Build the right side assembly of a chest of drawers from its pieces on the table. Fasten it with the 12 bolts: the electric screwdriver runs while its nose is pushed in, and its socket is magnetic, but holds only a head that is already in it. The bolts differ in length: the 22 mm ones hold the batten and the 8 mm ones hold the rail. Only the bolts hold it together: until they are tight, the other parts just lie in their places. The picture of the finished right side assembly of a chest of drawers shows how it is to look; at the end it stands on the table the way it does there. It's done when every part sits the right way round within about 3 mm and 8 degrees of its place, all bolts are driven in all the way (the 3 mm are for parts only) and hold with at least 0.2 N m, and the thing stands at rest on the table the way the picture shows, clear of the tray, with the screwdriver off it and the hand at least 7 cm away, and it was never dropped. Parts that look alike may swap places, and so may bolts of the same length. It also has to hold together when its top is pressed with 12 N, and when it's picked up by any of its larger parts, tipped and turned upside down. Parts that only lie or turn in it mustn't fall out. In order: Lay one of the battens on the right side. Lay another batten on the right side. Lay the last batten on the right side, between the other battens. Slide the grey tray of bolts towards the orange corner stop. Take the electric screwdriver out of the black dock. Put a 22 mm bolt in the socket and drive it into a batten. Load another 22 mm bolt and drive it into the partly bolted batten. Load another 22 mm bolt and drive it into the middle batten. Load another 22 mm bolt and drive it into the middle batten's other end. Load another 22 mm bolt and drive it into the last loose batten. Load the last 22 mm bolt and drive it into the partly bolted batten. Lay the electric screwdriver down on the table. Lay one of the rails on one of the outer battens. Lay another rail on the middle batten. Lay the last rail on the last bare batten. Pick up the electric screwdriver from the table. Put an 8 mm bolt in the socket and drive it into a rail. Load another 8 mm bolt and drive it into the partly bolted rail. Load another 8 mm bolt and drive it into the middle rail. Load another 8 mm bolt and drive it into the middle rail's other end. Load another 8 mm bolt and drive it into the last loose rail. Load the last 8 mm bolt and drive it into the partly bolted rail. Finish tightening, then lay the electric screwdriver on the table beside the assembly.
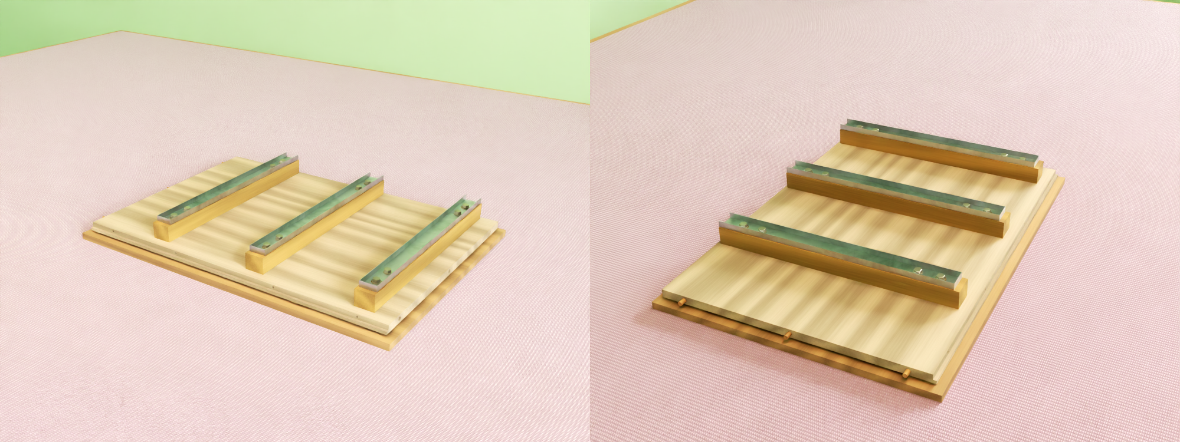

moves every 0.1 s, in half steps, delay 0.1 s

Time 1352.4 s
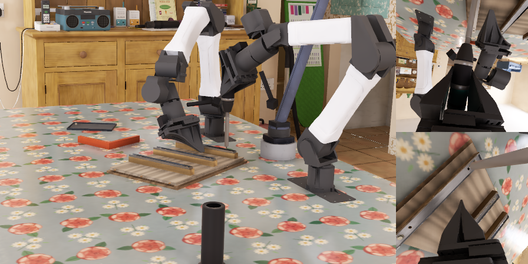C513 R504614677538584462540448425000 L520569683442546568424500435034

hold
L488472512
L486472512
hold
hold
hold
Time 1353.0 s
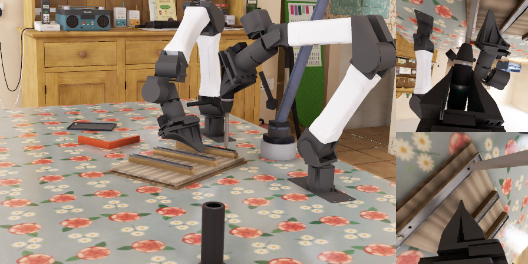C513 R504614677538584462540448425000 L519569683442546568424501435034

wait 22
L487470514
L486468513
hold
hold
L487468514
hold
hold
hold
hold
hold
hold
hold
hold
hold
hold
hold
hold
hold
hold
hold
hold
hold
hold
hold
hold
hold
L489470515
L489472515
L490474513
L490476513
